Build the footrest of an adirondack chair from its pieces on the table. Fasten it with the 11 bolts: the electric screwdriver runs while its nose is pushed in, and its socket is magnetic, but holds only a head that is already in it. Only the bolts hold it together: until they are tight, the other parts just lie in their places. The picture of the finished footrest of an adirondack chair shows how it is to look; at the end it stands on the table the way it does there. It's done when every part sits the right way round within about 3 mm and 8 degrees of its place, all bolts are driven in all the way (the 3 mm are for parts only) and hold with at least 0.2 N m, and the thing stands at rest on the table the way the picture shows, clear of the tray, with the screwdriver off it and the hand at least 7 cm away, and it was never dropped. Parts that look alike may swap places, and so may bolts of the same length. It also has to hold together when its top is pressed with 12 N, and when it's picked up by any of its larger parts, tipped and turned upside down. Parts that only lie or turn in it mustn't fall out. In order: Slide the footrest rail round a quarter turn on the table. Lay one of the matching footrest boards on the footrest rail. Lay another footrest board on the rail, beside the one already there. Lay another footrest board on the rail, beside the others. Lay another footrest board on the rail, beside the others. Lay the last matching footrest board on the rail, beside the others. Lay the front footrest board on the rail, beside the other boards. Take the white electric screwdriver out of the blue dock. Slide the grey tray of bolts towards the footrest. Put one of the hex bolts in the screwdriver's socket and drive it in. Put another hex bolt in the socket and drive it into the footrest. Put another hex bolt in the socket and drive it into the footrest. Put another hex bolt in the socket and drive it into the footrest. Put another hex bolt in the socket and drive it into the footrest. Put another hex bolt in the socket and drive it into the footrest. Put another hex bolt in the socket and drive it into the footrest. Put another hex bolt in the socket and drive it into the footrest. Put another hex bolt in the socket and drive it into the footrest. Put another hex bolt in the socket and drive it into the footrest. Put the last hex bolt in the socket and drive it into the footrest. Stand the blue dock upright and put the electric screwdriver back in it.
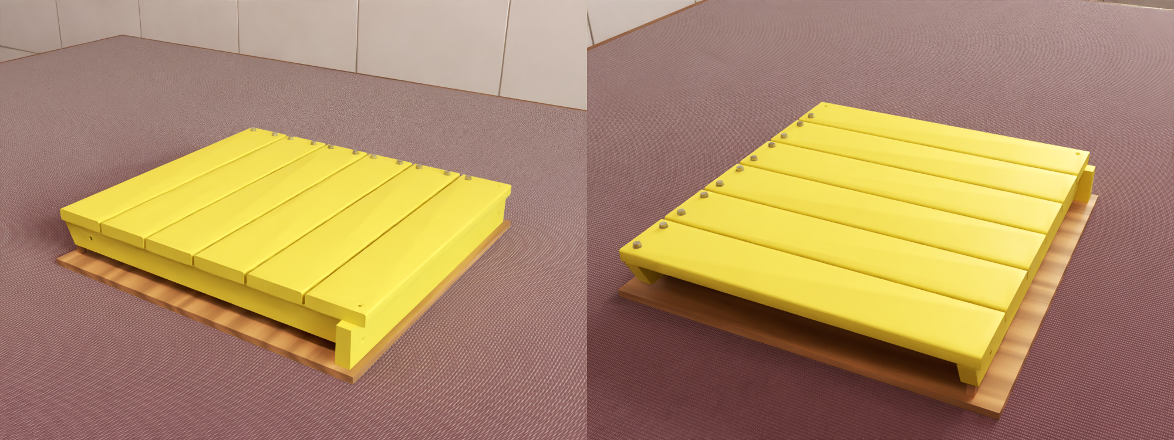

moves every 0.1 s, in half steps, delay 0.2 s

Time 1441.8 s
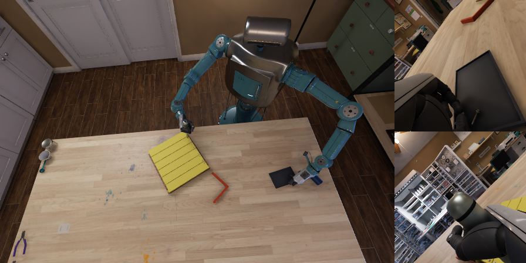C563 R483740374589505455455505411000t535564603i520538568m505537567e476746484 L628791308496600497579505562000t518462605i519444606m507457570e673698372

L500506500m500500497
Lm500500497
L500504500m500500497
Rm501509490 Lt500500501i500499501
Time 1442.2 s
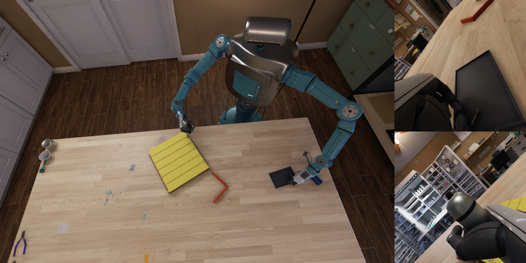C563 R483740374589505455455504411000t535564603i520538568m505537567e476746484 L628791308496600497579505562000t518461605i519445606m507457566e673698372

Lm500499500
Lt499502501i499498501m500499508
Lt500498501i500503501m500500510
Lt500496501i500504501
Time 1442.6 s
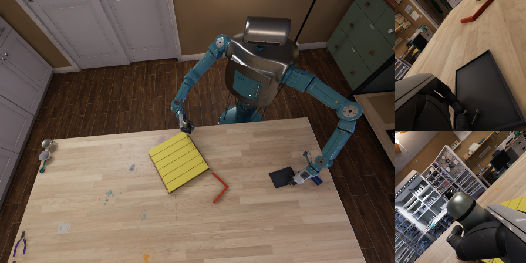C563 R483740374589505455455504411000t535564603i520538568m506537567e476746484 L628791308496600497579505562000t518461605i519444607m507456567e673698372

Rm500509490 L500506500
Lt500501500i499500500
L500506502t500498498i500502498m500500499
Rm499509490 Lt501497498i501503498m500500497
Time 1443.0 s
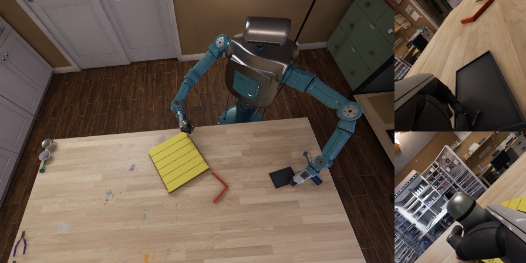C563 R483740374589505455455504411000t535564603i520538568m506537567e476746484 L628791308496600497579505562000t518460606i519447608m507456574e673698371

L500504502t501496498i501504498
Lm500500497
Lm500500497
Lm500500497
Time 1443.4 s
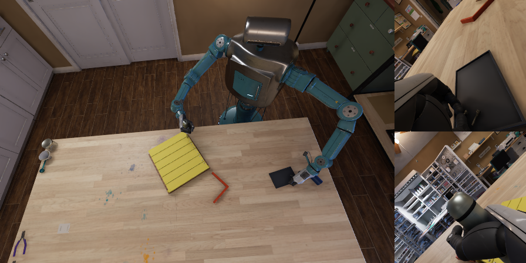C563 R483740374589505455455504411000t535564603i520538568m505537567e476746484 L628791308496600497579505562000t518460605i519447607m507456571e673698372

Lm500500497
Lm500500497
Lt500498499i500503498m500500497
Li500503499e508510507
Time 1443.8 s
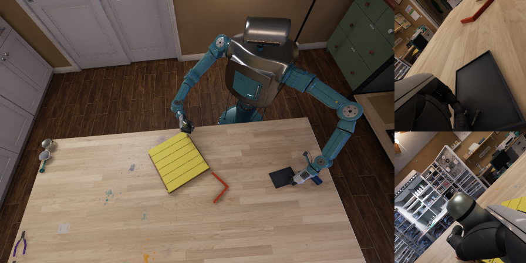C563 R483740374589505455455505411000t535564603i520538568m505537567e476746484 L628791308496600497579505562000t518460605i519447607m507456567e673698372

Rm500509490
hold
hold
L500502500t501497499
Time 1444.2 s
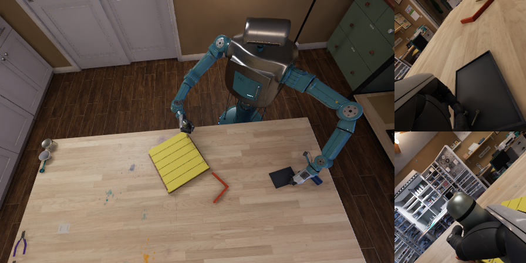C563 R483740374589505455454505411000t535564603i520538568m505537567e475747484 L628791308496600497579505562000t517460605i519448608m507456566e674699372

L500498500m500500501
L500496500
L496492501
L490492500
L482496500500502498500t501496499i501504498m500499499
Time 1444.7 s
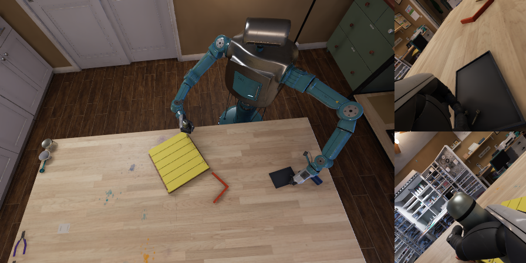C563 R483740374589505455455505411000t535564603i520538568m505537567e475747484 L628790308496600497579505561000t518460606i519448608m507456566e675699373

L476498501500504498500t501496498m500499498
Rm501509490 L474498501500504500500i501504497
L476500501500504500500t500496498m500500498
L474500503500506500500
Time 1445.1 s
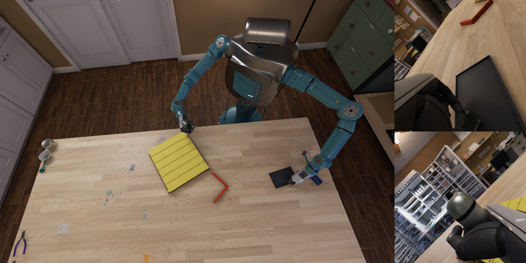C563 R483740374589505455454505411000t535564603i520538568m505537567e475747484 L624789309496600497580505560000t518460606i519448608m507455565e673698371

L475500507500506500500
L476502511500506500500
Rm500509490 L476502513500506500500
L477502515500506500500
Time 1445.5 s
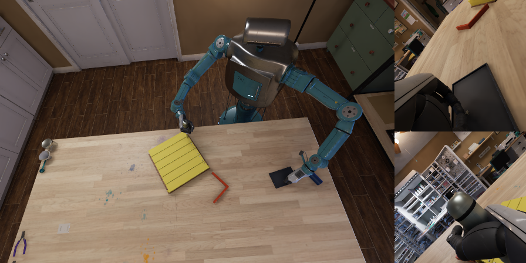C563 R483740374589505455455505411000t535564603i520538568m506537567e475747484 L619789310496600497582505557000t518460606i519448608m507455563e671697370

Rm499509490 L479500515500506500500m500499499
L480502512500506500500
L484504510
L487506507500502500500
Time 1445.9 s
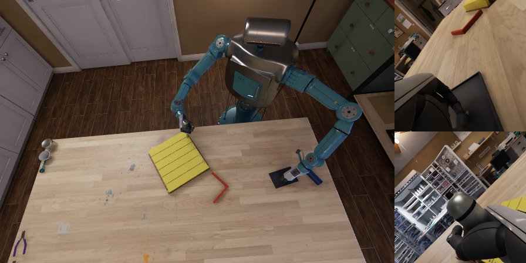C563 R483740374589505455455505411000t535564603i520538568m505537567e475747484 L614789313496600497584505553000t518460606i519448608m507455563e670696369

L493506504500502500500
hold
L500504500
hold
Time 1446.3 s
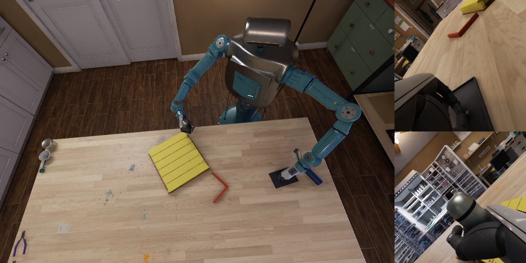C563 R483740374589505455455505411000t535564603i520538568m505537567e475747484 L612790314496600497585505552000t518460606i519448608m507455562e669696368

Lt500497499i500504498
Li500503498m500501502
hold
L500502498m500501503
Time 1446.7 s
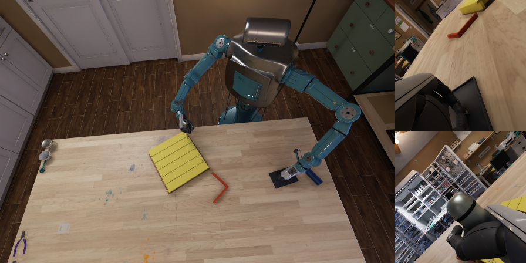C563 R483740374589505455454505411000t535564603i520538568m505537567e475747484 L612790314496600497585505552000t518460606i519448608m507455563e669696368

hold
Rm500509490 Li501504498
hold
hold
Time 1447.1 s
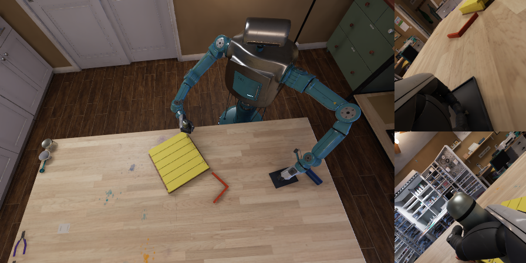C563 R483740374589505455454505411000t535564603i520538568m505537567e475747484 L612790314496600497585505552000t518460606i519447608m507456566e669696368

hold
hold
Lt500498500i500502499
Lt500499500i500501500
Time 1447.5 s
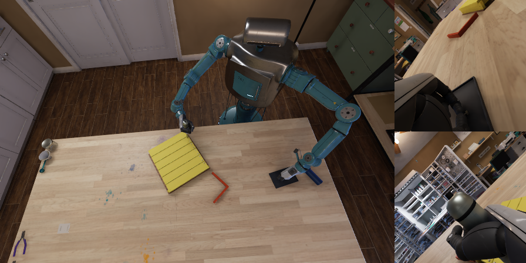C563 R483740374589505455455505411000t535564603i520538568m505537567e475747484 L612790314496600497585505552000t518460606i519447608m507456566e669696368

Lt500501500i500499500
Lt500502500i500498500
Lt500503500i500497500
Lt500505500i499495500m500500502
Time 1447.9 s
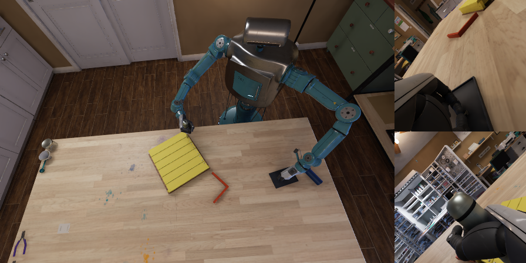C563 R483740374589505455455505411000t535564603i520538568m505537567e475747484 L612790314496600497585505552000t517461606i519446608m507456566e669696368

Li499495500m500501505
Lt500503500m499500506
Lm499500505
Rm501509490
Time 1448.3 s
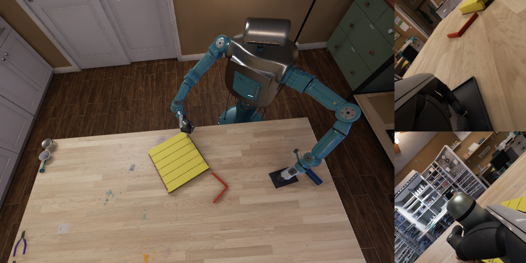C563 R483740374589505455455505411000t535564603i520538568m505537567e475747484 L612790314496600497585505552001t517465606i518441608m507457570e669696368

L500498500m500500502
L500490500
L500486500
Rm500509490 L500486498m500500501
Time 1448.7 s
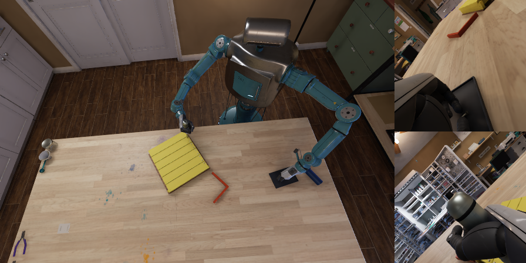C563 R483740374589505455455505411000t535564603i520538568m506537567e475747484 L612789314496600497585505552002t517466606i518440608m506457573e669696368

L502486498
L504480497500496500500
L507472496500492500500
Rm499509490 L511464494500488500500
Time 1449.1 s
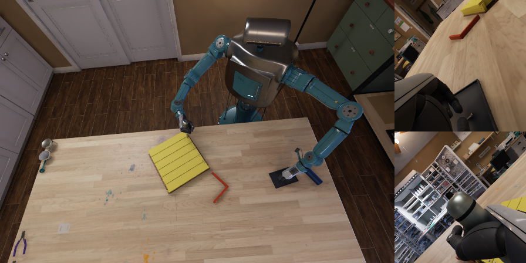C563 R483740374589505455455505411000t535564603i520538568m506537567e475747484 L613785314496600496584505553002t517466606i518440608m506457574e670694370

L516462490502484500500
L520466488502480500500
L518472490500482500500
L515480493500486500500
